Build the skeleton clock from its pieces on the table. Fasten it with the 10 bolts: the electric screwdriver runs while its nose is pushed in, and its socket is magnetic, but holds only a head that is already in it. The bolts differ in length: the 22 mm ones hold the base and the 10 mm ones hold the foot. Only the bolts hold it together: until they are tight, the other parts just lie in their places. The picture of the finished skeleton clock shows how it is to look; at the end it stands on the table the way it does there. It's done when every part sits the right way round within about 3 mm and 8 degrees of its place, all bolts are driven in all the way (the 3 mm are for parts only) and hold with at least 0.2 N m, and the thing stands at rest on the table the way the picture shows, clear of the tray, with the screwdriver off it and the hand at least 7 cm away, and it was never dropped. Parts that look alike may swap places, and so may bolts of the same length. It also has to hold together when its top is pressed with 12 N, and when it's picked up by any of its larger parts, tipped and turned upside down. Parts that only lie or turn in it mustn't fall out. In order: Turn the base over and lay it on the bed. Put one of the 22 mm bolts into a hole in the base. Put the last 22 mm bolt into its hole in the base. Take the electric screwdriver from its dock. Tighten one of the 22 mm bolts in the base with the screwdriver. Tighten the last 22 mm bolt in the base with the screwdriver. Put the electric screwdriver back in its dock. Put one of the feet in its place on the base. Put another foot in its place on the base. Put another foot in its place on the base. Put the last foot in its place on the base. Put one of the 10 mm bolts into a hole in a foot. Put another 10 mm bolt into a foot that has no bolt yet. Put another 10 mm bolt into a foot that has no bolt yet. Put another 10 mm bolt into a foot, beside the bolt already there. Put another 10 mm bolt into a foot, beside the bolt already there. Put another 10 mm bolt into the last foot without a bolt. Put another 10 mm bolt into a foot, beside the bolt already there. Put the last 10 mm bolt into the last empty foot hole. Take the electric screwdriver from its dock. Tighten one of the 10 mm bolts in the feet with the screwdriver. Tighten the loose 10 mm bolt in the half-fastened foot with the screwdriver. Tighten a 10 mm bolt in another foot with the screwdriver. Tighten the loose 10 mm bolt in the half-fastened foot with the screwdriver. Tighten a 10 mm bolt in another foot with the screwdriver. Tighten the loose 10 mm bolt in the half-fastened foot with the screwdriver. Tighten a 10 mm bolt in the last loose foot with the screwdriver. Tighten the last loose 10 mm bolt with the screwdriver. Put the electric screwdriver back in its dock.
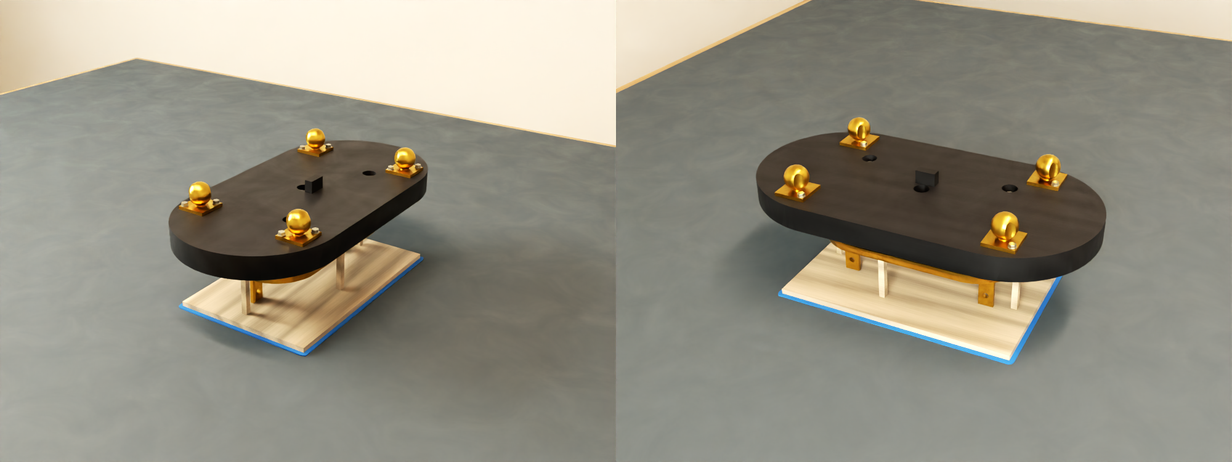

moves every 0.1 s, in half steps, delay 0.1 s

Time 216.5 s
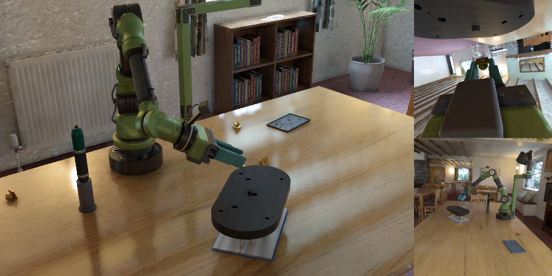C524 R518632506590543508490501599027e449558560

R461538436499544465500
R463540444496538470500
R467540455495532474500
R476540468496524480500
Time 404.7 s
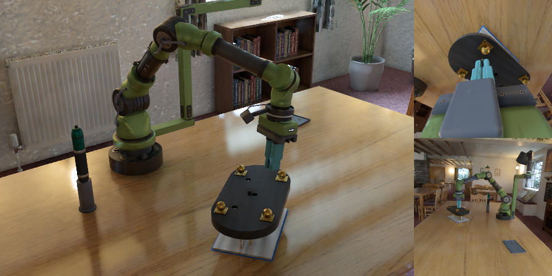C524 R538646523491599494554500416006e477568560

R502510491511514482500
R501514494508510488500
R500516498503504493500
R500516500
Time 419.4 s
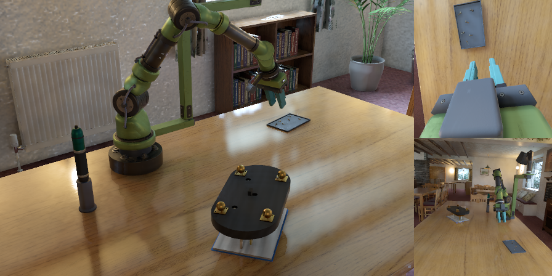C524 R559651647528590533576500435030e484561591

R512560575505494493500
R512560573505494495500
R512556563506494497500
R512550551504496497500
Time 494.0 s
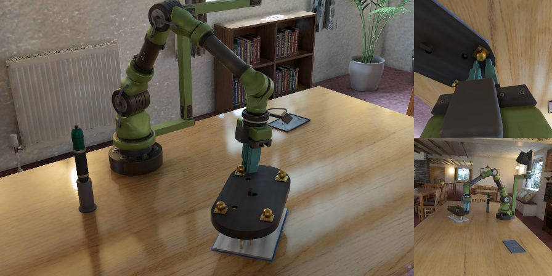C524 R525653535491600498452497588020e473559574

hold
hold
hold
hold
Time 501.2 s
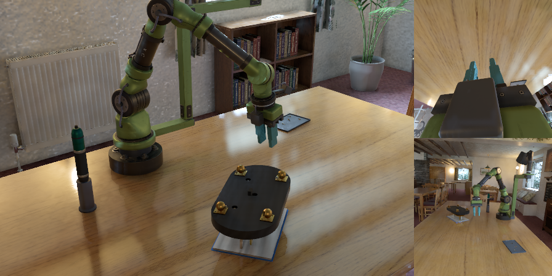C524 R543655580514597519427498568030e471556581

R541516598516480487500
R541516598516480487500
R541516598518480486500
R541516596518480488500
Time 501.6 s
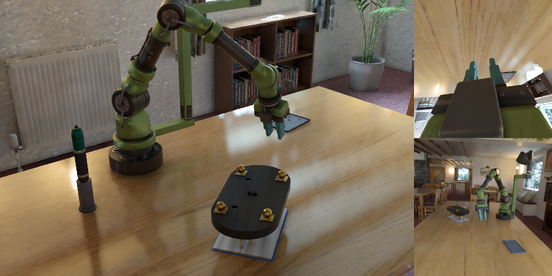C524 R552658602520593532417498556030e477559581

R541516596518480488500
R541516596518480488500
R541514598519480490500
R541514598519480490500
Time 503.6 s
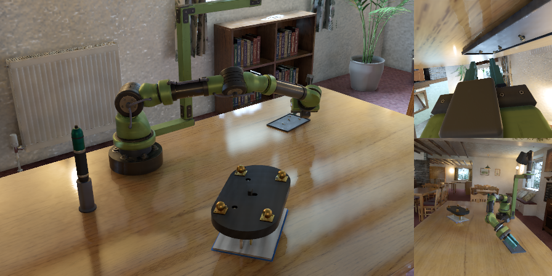C524 R585671682501556583400500500030e518615602

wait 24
R500500500500500500481
hold
hold
hold
hold
hold
hold
hold
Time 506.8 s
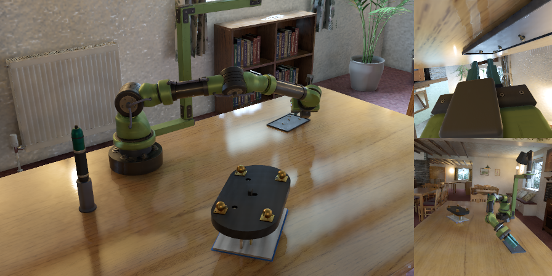C524 R585670682501556583400500501014e518614602

hold
R500504500
R500508500
R500512500500502500500
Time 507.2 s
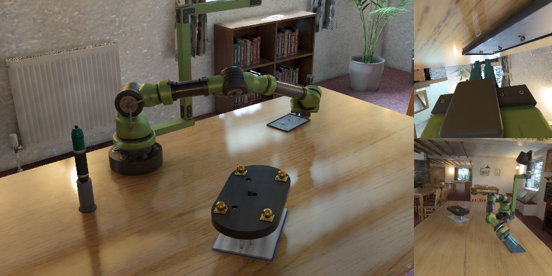C524 R585671682501556583400500501011e518615602

R500516500
R500516498
R502512498
R502508500
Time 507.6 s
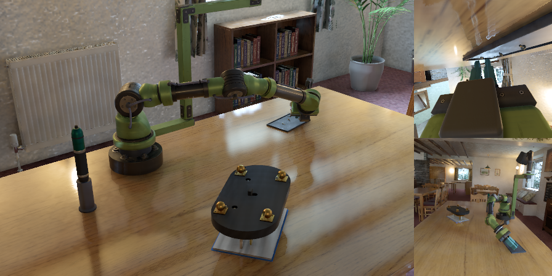C524 R585674682501556583400500501011e518616601

R500508500
hold
hold
R500500500500500500489
hold
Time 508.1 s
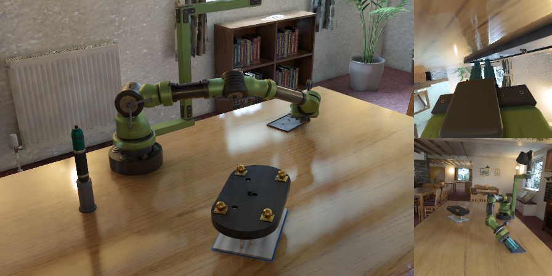C524 R585675681501556583400500501011e518617602

hold
hold
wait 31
R500498500
R500494500
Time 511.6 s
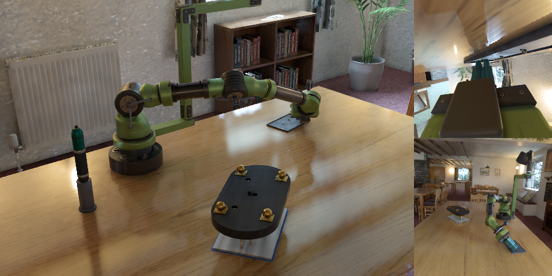C524 R585675682501556583400500501006e518617602

R500488498
R499482494498500502500
R495472485496502503500
R490462471494502503500
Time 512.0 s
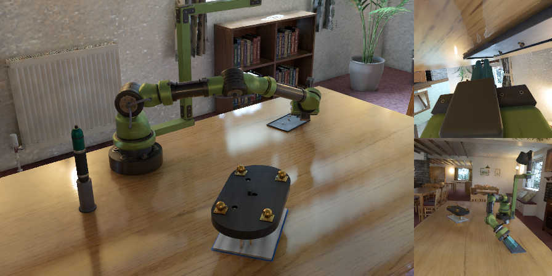C524 R585672681501557582400499502006e518615601

R487456452493502505500
R482454438493504507500e482442450
R479456425491506508500
R481458414490508510500
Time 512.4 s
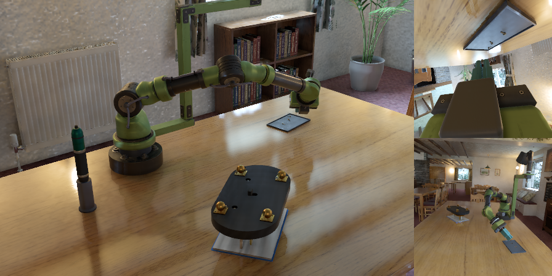C524 R581663669502561579400496505006e515603593

R484464405490512512500
R485470403492516510500
R487478401492518510500
R487482401491520508500
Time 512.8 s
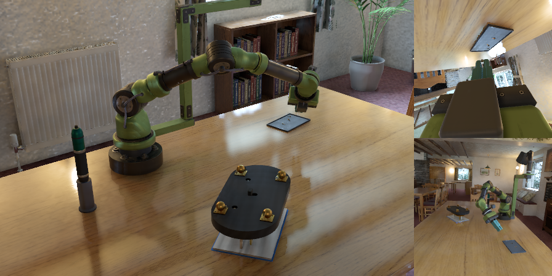C524 R578655648505567574402490516006e508590582

R489484398493522507500
R488484396495522505500
R486484397495524505500e453466458
R485484399495526505500
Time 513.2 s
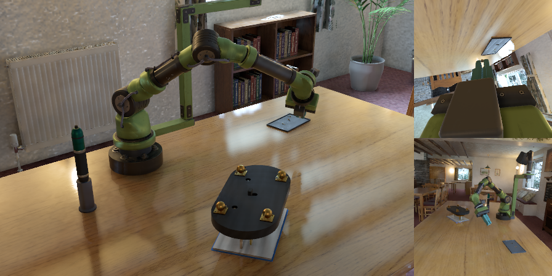C524 R575652626515571569407486533006e499580573

R483486401496528503500
R483486399496528501500
R481484400496528501500
R479484400496530501500
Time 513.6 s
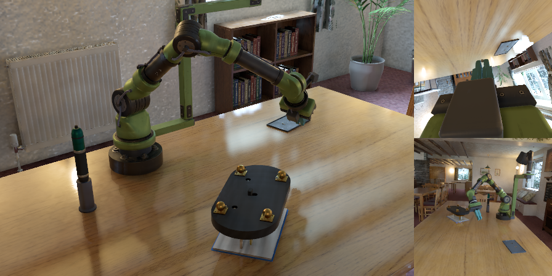C524 R571648603528573562416486553006e487572565

R479486402498532498500
R478488405497532496500
R471486404497532496500
R465484403497534496500
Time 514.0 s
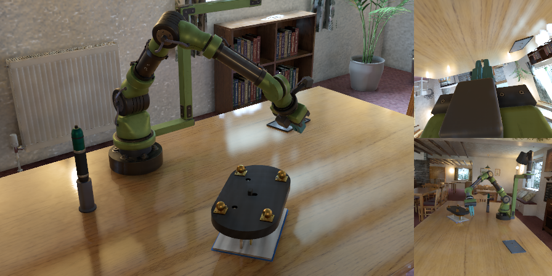C524 R566645582543574552432489572006e476566562

R461486406497534494500
R460488408497534494500e445480498
R456490409499536494500
R450490410498536492500
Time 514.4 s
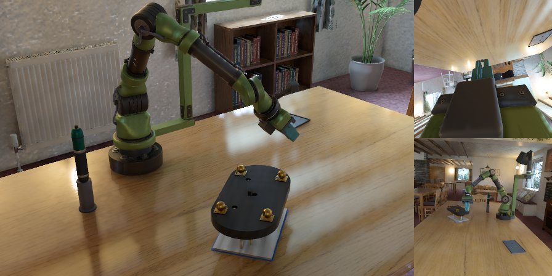C524 R557642561558572537453493588006e463560562

R446492409496536491500
R442496409496538491500
R436502412496538491500
R433504417496538491500
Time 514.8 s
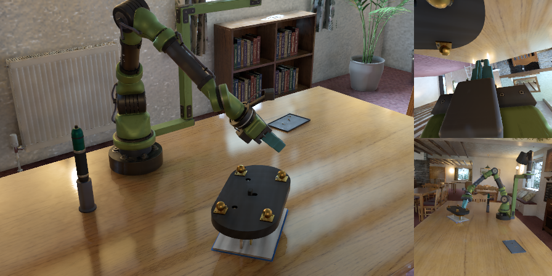C524 R545641541571568517479497598006e452556564

R432508423496538491500
R429512428498538488500
R429516436498536488500
R433520448496532491500e460504493
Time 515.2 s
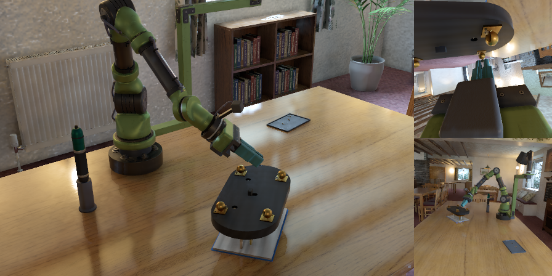C524 R529643524579562494508500600006e443555566

R445524460497526493500
R457524469499520494500
R474524481499512496500
R488522490500506498500
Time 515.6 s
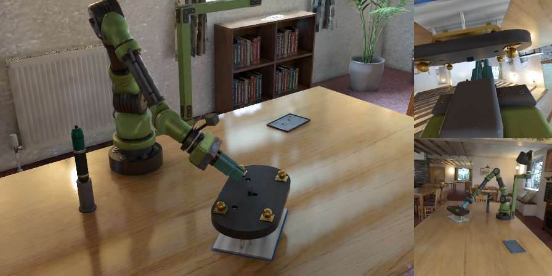C524 R518648516579557479525500597006e436556564

R495516497500504500500
R500510500
R502506500
R502502500500500500515
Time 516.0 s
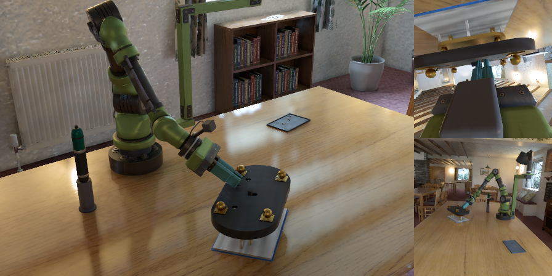C524 R517651515579557477527500596006e435558561

R500502502500500500507
R500502502
hold
hold
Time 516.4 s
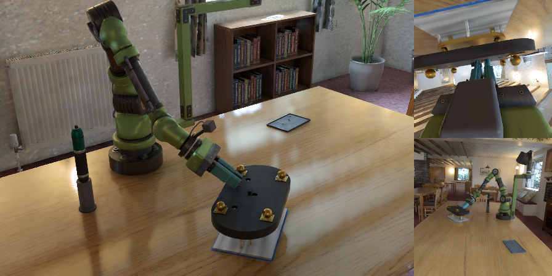C524 R517651516579557477527500596013e435558561

hold
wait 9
R500498498
R500496498500498500500
R500492500499496496500
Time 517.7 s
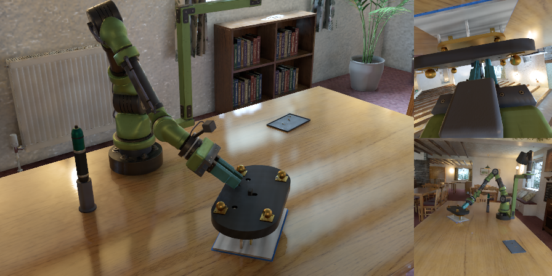C524 R517651515579557478527500596013e435558560

R500490502498492492517
R500490502498486488500e489508486
R500488500497480482500
R500488502498474478500e485524464
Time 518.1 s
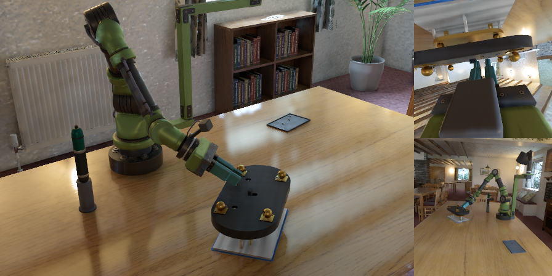C524 R518649516585551484519500598013e434559559

R500490500497472476500e490528459
R500494502497474476500
R500496502498478480500
R500496502499484486500
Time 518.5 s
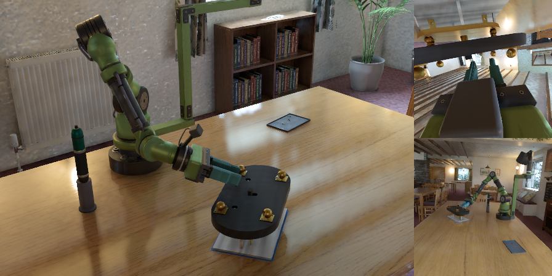C524 R517647516594535501499500600030e430565551

R500498500500490492500
hold
hold
R500500500
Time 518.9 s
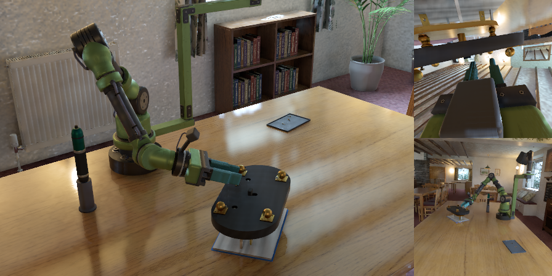C524 R517647516595530507493500600030e428569546

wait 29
R500502500
R500506500500502500500e508498498
R500510500
R500514500500502500500e511502496
R498514500
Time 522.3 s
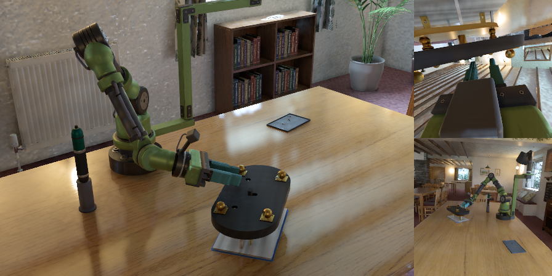C524 R517648516595530506494500600030e429569546

R500512502500502500500
R500508500
R500506500
R498504498500500500470
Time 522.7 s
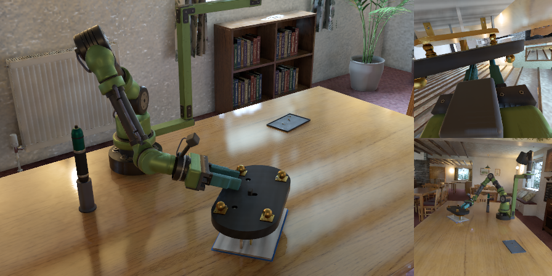C524 R517650516595530505495500600030e430570545

hold
R500500500
hold
hold
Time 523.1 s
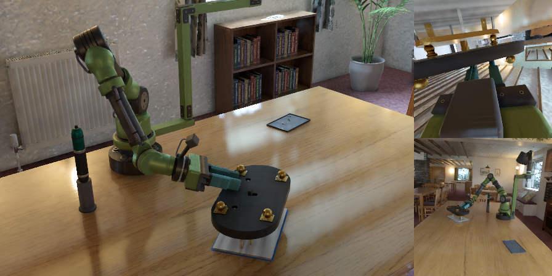C524 R517651516595530505495500600020e430570545

hold
hold
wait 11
R500498500
R502492500
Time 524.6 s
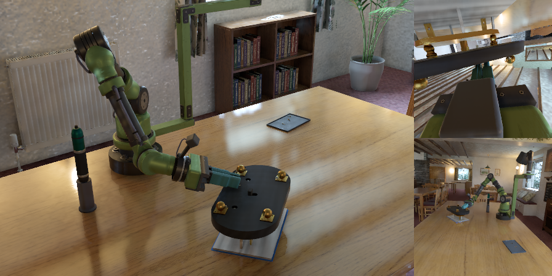C524 R517651516595530505495500600006e430570545

R504486501501498504500
R509482504500496510500
R518476507498494521500
R528472509497490529500
